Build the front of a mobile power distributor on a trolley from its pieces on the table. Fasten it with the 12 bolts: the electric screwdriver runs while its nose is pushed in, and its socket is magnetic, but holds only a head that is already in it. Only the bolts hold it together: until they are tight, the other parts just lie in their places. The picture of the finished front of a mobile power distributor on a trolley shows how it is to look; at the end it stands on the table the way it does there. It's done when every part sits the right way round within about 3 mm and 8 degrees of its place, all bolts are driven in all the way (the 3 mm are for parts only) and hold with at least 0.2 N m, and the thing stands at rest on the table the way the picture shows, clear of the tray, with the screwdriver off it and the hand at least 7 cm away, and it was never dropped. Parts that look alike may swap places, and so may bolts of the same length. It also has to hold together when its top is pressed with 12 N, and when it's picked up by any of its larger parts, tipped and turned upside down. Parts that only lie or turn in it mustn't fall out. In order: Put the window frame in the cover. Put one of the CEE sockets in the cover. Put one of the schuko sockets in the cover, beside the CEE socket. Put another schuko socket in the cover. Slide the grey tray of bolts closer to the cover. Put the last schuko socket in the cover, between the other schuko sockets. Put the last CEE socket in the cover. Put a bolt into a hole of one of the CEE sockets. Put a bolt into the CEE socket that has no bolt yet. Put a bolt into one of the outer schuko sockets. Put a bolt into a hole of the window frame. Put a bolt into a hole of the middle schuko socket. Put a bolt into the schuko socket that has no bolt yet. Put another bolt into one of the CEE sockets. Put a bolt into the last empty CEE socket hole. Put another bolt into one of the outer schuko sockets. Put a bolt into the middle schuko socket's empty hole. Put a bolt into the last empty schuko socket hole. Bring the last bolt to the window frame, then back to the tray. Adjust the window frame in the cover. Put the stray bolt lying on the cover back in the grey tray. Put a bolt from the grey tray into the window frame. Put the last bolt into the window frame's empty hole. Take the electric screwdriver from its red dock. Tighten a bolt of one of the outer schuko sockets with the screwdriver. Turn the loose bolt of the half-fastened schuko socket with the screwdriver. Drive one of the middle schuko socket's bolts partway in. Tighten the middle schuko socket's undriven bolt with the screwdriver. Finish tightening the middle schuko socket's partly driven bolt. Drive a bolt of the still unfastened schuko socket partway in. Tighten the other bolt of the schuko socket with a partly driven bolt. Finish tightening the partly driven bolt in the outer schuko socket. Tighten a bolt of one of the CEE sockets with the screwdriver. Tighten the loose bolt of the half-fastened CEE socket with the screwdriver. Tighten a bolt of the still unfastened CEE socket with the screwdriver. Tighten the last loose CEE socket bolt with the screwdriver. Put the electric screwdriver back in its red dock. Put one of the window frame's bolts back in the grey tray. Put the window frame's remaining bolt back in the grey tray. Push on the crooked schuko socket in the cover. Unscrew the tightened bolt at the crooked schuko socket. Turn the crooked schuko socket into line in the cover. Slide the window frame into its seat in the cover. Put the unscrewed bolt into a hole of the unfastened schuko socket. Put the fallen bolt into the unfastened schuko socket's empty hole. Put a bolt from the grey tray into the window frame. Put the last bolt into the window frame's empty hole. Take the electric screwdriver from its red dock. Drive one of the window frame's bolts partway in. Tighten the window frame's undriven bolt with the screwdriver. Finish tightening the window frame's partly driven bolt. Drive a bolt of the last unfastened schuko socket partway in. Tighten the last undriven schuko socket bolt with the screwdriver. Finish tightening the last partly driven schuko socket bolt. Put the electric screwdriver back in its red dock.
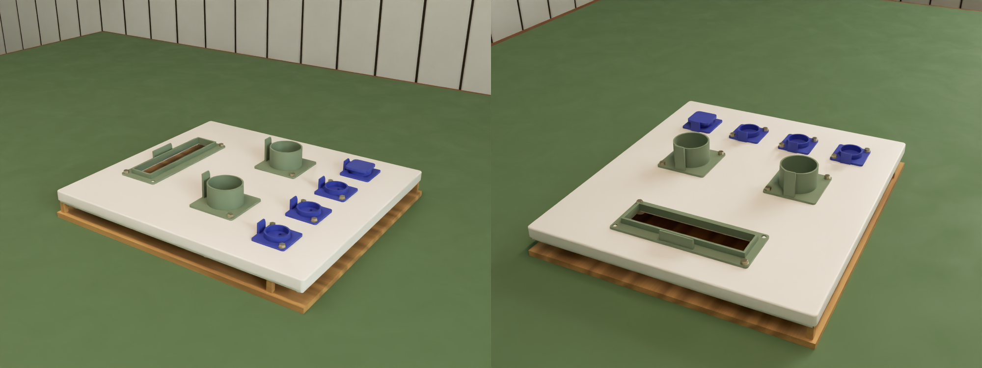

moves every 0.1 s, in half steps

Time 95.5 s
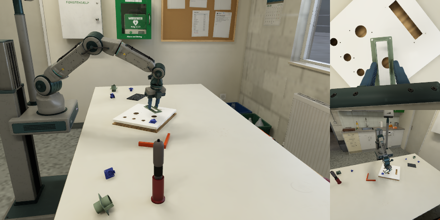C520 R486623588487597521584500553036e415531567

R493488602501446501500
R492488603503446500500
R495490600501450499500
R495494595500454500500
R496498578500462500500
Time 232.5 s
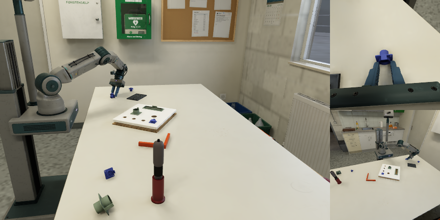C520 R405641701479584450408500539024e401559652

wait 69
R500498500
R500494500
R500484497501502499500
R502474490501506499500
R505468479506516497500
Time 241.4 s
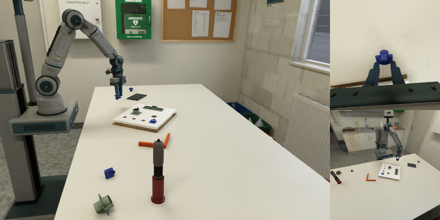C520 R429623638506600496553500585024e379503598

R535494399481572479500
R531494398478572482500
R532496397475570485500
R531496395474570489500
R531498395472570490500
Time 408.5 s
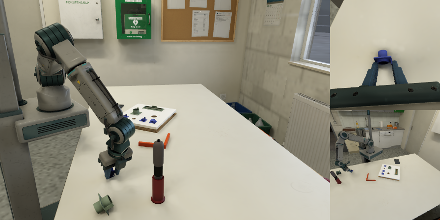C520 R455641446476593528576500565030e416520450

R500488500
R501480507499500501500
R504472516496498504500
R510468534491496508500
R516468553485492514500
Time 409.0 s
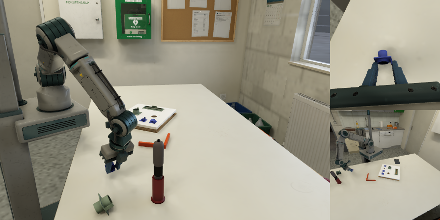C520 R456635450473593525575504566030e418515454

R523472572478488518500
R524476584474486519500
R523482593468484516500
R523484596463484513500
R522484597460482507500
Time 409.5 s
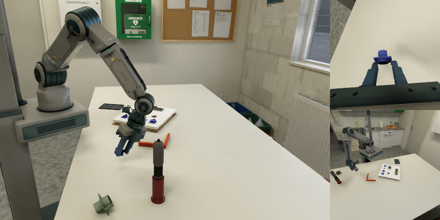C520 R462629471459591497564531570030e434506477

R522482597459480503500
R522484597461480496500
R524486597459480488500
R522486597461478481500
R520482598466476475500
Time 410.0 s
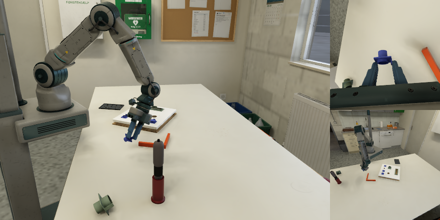C520 R468626496469585458555552565030e445499510

R519484600472476469500e496480613
R517486601474476466500
R514490604482476465500
R509490606487476463500
R503492606493476460500
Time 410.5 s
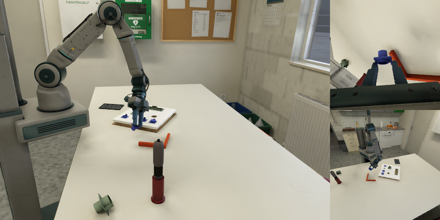C520 R471623520501579439555550566030e442495538

R500494609499474460500
R496496610506474462500
R489498611510474464500e468498568
R479500610514474465500
R473502609520474468500
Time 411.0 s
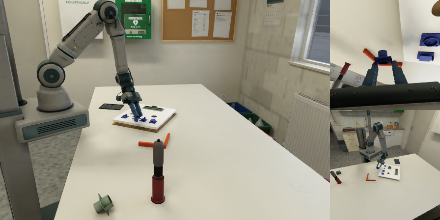C520 R469622551545572448552527581030e433494559

R466508605522476471500
R464514599524478475500
R466518581521480481500
R472520558516486488500
R483518535510492493500
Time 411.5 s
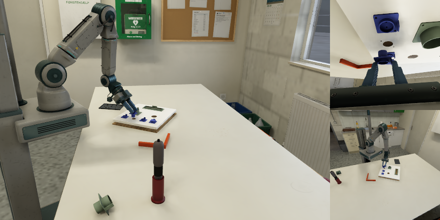C520 R461625574567569471538502592030e428498573

R492514515504496496500
R498508504
hold
hold
hold
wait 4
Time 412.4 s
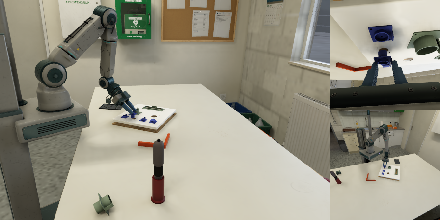C520 R460627576568568474537499593030e428500575

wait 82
R504502502
R511506500e513506493
R514508501
R508506500
R503506500
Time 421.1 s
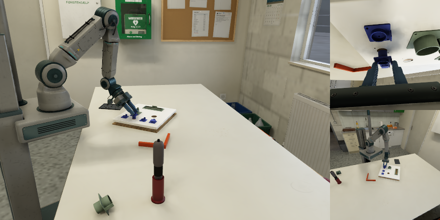C520 R462629576568568474537499593030e430502574

R499506499
hold
R500502500
hold
hold
hold
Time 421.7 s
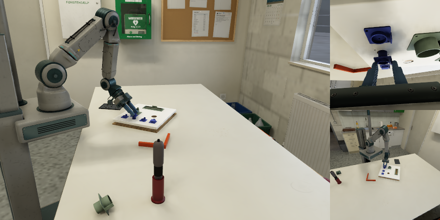C520 R462630576568568474537499593030e431503575

hold
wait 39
R499504501
R499510501
R497516500
R497518500500502503500
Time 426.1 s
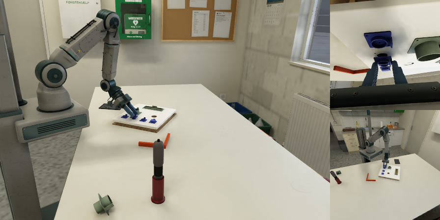C520 R462631577568568473537499593030e432504576

R497516500
R499512501
R500508500
hold
hold
R500502500
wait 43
R501502499
hold
hold
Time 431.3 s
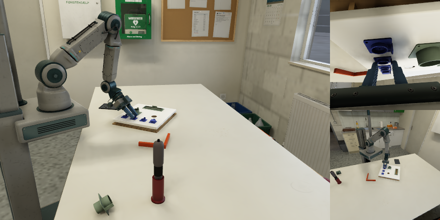C520 R462634576567569473537500593030e433507577

hold
hold
hold
hold
hold
hold
hold
hold
hold
hold
hold
hold
hold
hold
hold
hold
hold
hold
hold
hold
hold
hold
hold
hold
hold
hold
hold
hold
hold
hold
hold
hold
hold
hold
hold
hold
hold
hold
hold
hold
hold
hold
hold
hold
R500500497
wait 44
R500500500500500500515
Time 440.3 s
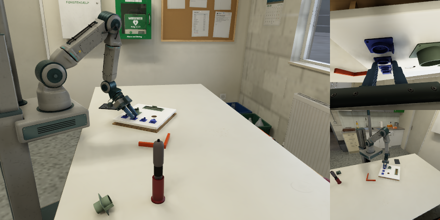C520 R462634576567569473537500593030e433506577

R500500500500500500513
hold
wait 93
R500498500
R500494500
R500484497
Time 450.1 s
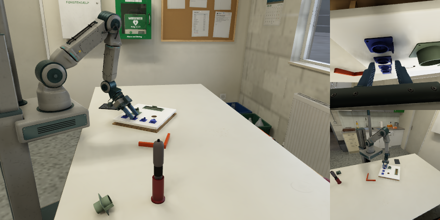C520 R462634576567569473538500593043e433506576

R500478492500502500500
R500474476501508501500
R500476456503516503522
R503480432504526504500
R503486412504534507500
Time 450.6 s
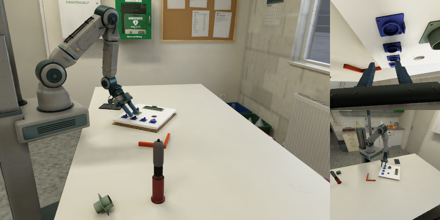C520 R462628568563570467547499588043e431499570

R501490398505538509500
R502494390507540510500
R500498385508542509500
R500500388508542509500
R500498391507542507500
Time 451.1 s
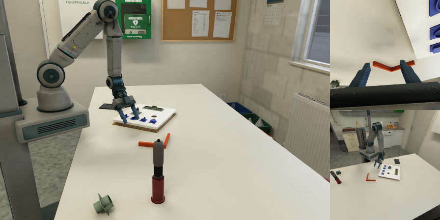C520 R462626540542577453575499566065e434493554

R499498392508542506500
R500496394508542506500
R499496395510542505500e507486425
R499498395510542505500
R496498392511542503500
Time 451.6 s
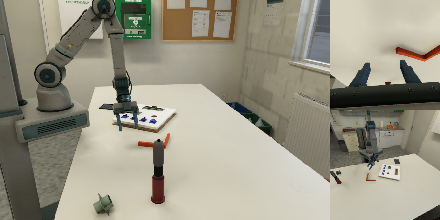C520 R462626512519583448594499533065e436490535

R499498395511542503500
R498496398510542502500
R501498398510542502500
R500500397511542500500
R499498395511542500500
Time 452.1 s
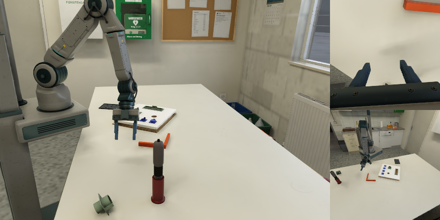C520 R462625485498588453600499495065e436489517

R500496397511542498500
R501494398511542498500
R503494397510540496500
R503496400510540496500
R504498401509542495500
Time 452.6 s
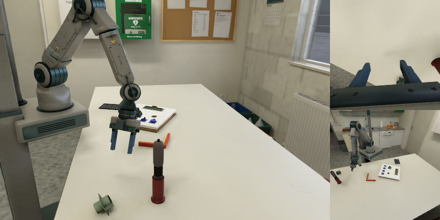C520 R462624458485593465591499459065e432492494

R504496401509542495500e476526416
R504496398510542493500
R506498397509542492500
R508500397507542493500
R508498397506540492500
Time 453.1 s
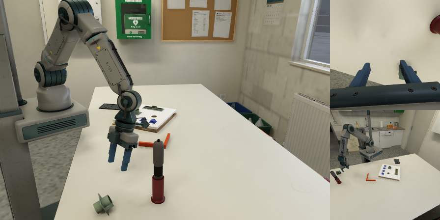C520 R464623432480596480569500428065e426500474

R504496395506540492500
R504498401505538490500
R505504411505536490500
R503510432505528493500
R499514452503520494500
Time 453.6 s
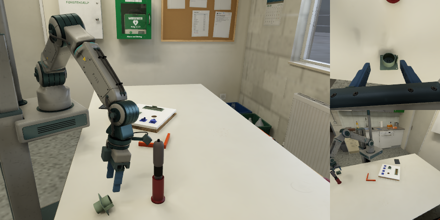C520 R465624408482598492542500409065e423512460

R501514475500512497500
R500512489
R500508497
hold
hold
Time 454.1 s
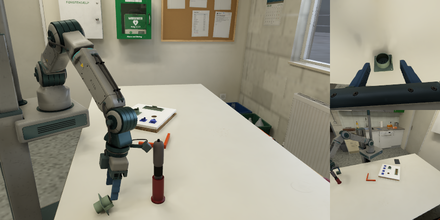C520 R465627404483598493537500407065e423516457

hold
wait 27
R500500500500500500496
R499506501
R496514501
R493526501
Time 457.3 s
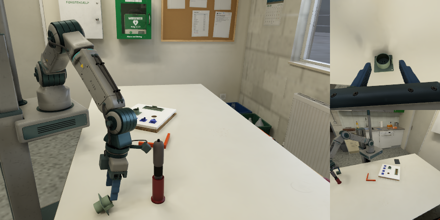C520 R465627404483598493537500407061e424516457

R489538500
R490542498
R492534497
R496522498
R497514500
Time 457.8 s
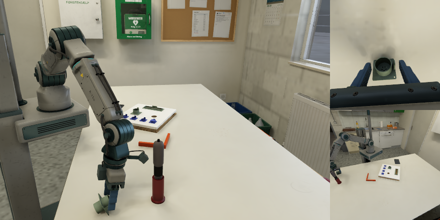C520 R463636404483598493537500407061e424521455

hold
hold
hold
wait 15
R500500500501500499460
R500500500501500499460
